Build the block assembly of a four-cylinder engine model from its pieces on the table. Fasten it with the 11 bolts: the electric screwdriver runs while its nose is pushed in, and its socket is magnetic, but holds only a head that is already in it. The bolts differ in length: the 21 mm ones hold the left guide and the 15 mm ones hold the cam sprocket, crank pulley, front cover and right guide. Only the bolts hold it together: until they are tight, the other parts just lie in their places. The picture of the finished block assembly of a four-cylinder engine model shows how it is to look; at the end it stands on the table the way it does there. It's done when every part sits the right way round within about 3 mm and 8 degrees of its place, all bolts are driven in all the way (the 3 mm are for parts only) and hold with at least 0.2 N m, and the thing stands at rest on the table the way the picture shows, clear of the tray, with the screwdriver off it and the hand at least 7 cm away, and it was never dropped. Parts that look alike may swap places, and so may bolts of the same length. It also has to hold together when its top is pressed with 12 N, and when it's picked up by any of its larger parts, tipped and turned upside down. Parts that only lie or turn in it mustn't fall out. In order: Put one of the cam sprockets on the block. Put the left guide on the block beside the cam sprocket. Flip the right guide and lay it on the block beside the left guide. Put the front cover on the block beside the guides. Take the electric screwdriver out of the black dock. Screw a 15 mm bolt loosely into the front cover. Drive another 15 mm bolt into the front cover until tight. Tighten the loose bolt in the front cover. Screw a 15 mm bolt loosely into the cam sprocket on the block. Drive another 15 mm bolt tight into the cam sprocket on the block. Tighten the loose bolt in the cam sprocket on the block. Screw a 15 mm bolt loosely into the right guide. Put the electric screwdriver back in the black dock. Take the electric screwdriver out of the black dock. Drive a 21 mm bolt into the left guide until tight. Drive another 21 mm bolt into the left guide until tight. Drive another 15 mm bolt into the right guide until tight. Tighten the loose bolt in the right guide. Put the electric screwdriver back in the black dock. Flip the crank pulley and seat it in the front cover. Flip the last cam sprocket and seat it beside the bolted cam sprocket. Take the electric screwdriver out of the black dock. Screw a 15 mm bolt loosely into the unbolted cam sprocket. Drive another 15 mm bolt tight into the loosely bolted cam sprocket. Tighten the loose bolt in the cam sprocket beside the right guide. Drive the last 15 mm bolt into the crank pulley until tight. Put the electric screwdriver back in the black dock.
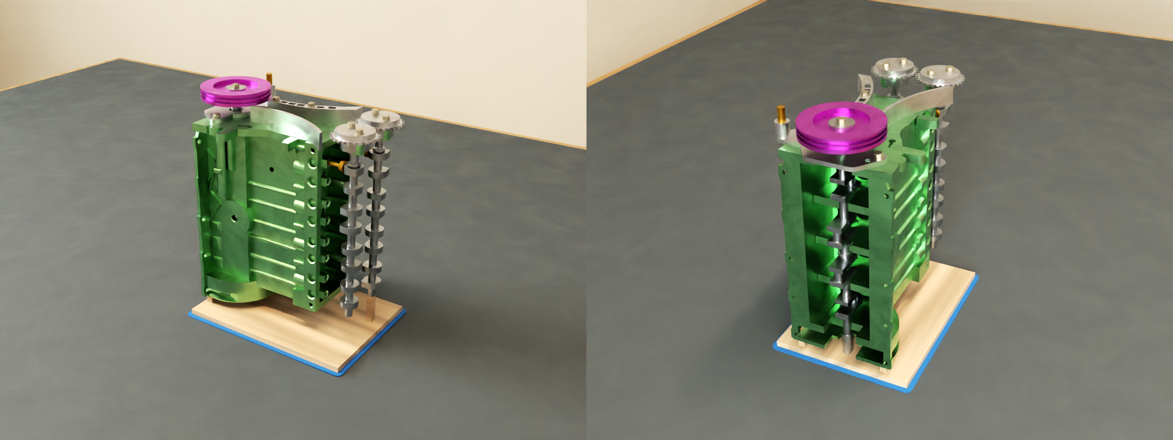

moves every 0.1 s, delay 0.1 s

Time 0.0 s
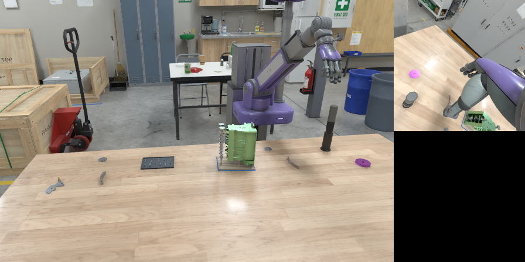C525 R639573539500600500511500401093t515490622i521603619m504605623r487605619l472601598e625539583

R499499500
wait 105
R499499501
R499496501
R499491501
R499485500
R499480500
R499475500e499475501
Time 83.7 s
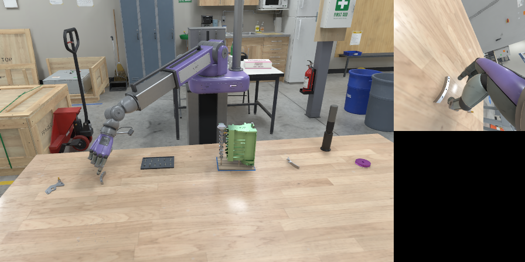C525 R397653490463593495510499401028t515512622i516575623m507537586r491531578l482532570e425599538

R492508504501495501500t500504500
R497502502t500504500i499497500
Rt500504500i499497500
Rt500504500
Rt500504500i500496500
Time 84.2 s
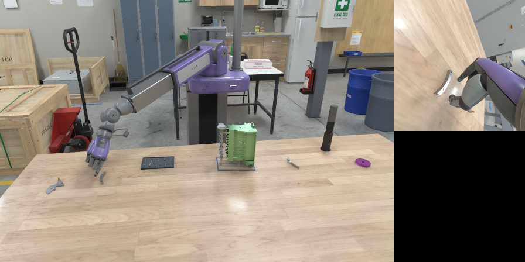C525 R395655491462592495515500401020t515518622i515570623m507537586r491531578l482532570e422601539

Rt500505500i501496500
Rt500505500i501495500
Rt500505500i501495500
Rt499505500i500495499
Rt499505500i500495499
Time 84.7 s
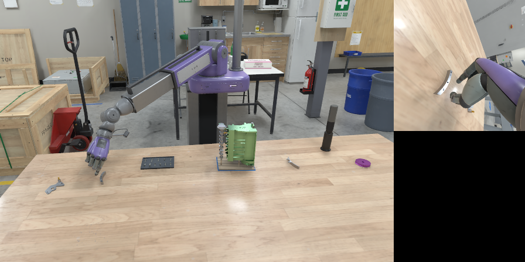C525 R395655491462592495515500401010t515525622i516563622m507537586r491531578l482532570e422601539

Rt500505500
Rt500506500i499502501
Rt500506500
Rt500506500
Rt500505500i500497500
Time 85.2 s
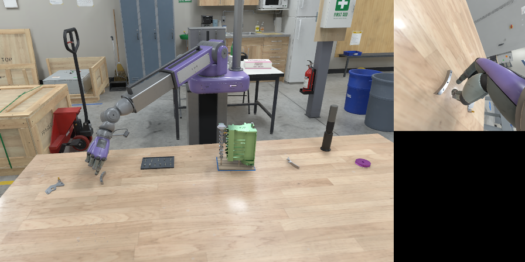C525 R395655491462592495514500401002t515533622i516563622m507537586r491531578l482532570e422601539

Rt500505499i501496499
Ri501495499
Rt500502500
Ri499504501
hold
Ri500501500
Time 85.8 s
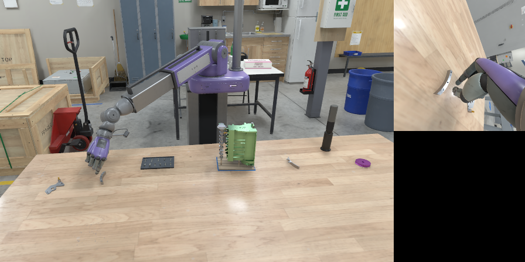C525 R395655491462592495514500401000t515538622i516561622m507537586r491531578l482532570e422601539

Ri501496499
Ri500497500
Ri499504501
Ri499504501
Ri500499500
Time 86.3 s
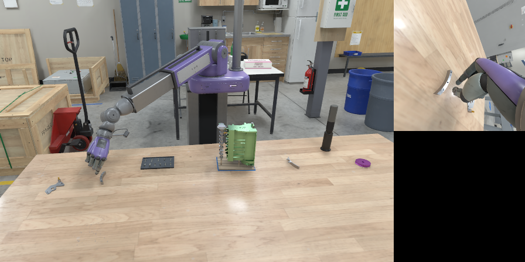C525 R395655491462592495514500401000t515538622i516562622m507537586r491531578l482532570e422601539

Ri501496499
Ri501495499
Rt500504499i500498500
Rt501511496i501492498m500499498r500499497l501500498
Rt503520491i503483494m500498496r500499496l501499496
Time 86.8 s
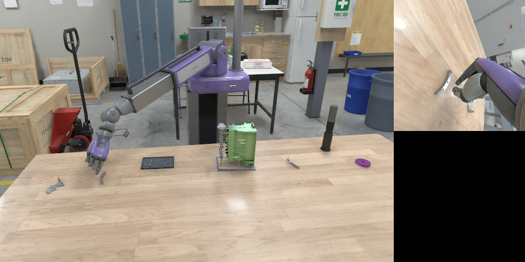C525 R395655491462592495514500401000t515539622i516558621m507537586r491531578l482532570e422601539

Rt500498500i500501500m500500501r500500501l500500501
Rt499496501r500500502l500500502
Rm500500501
hold
hold
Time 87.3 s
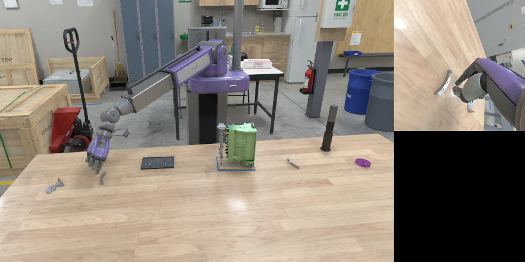C525 R395655491462592495514500401000t515538622i517557621m507537587r491531578l481532570e422601539

Rm500500501
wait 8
R501499500500500499500
R503500500501500494500
R505501500501499489500
R507503501502499485500
R508503500503499484500
R508503500503499484500
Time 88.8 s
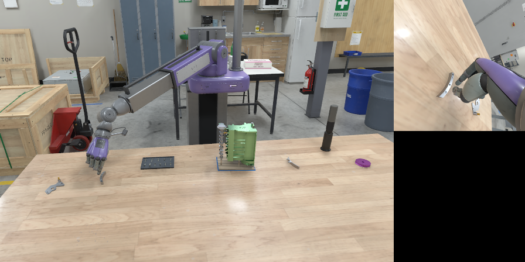C525 R397656491474597496515500401000t515538622i517557621m507537587r491531578l482532570e419600538

R507503500502499485500
R506502500502499487500
R505502500502499490500
R503500500501500494500
hold
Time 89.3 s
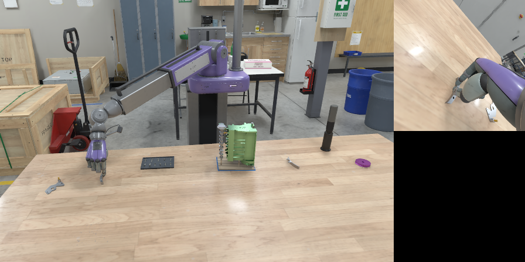C525 R401658490498600500517500401000t515538622i517557621m507537587r491531578l482532570e410602535

hold
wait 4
R501500501
R501503500
R501507500
R500509500
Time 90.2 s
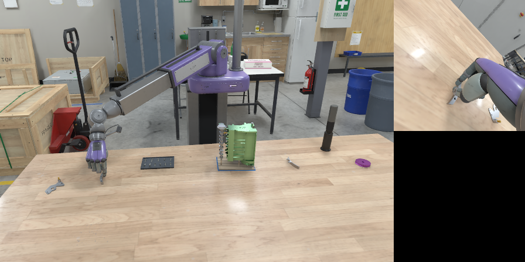C525 R402659490500600500517500401000t515538622i517557621m507537587r491531578l482532570e410603535

R500508501
R499504501
R498500500
R498499500
R498498500
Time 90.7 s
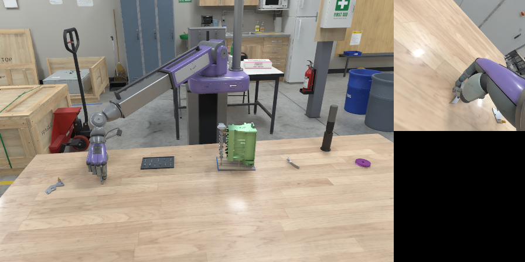C525 R401662490500600500517500401000t515538622i517557621m507537587r491531578l482532570e410605535

R498498500
R498497500
R498496501
R498496501
R498497501t501510496i500501500m500499499r500500499l501500500
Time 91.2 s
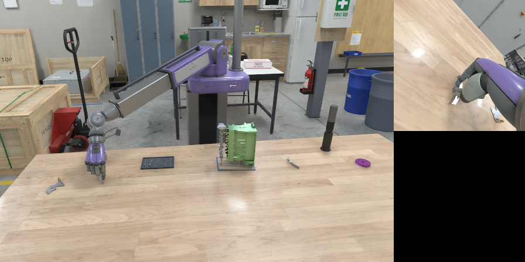C525 R400661490500600500517500401000t515538622i517557621m507537587r491531578l482532570e409604535

R498498501t503522490i502488496m500498496r500499496l501500497
R497498500t504530483i504476490l502499496
R497497500i504478490m500498496r500499496
R497498500m500498496r500499496l502500496
R497498500t502521488i503480491m500498496r500499496l501500496
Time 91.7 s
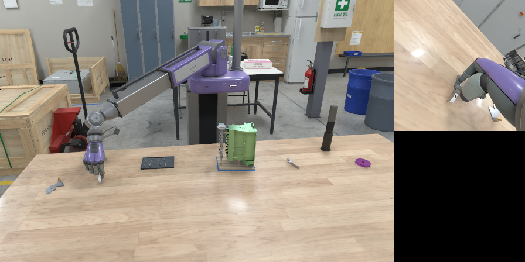C525 R399660490500600500517500401000t517545619i517554620m506537585r492530574l483531566e407604535

R496499499t502518491i503483493m500498496r500499496l501499496
R496498499t501515493i502486495m500498496r500499496l501499496
R496499499t501513494i502488496m500498496r500499496l501500496
R496499500t501511495i502490496m501498496r500499496
R496499500t499494503i500502501m500500502r499502507l499501508
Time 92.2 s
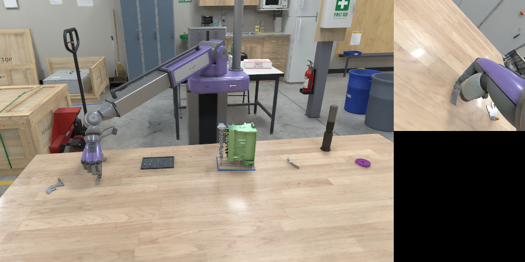C525 R397660490500600500517500401000t517545619i517555621m506536582r492528569l484530560e406603534

R496498500l499501509
R497496500t498495502
R498493500m500500502r500501503
R499488500t499499500r500501502l500501502
R500484500m500500502l500501502
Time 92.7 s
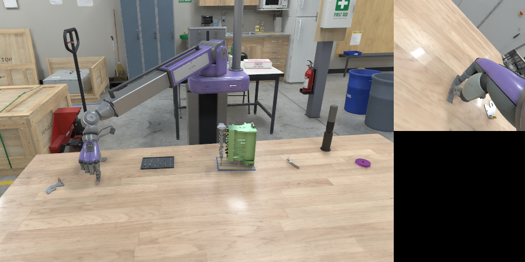C525 R395659489500600500517500401000t516539622i517557621m506536584r491531577l483531567e404603534

R500488500l500501503
Rm500500502
hold
Rl500500501
hold
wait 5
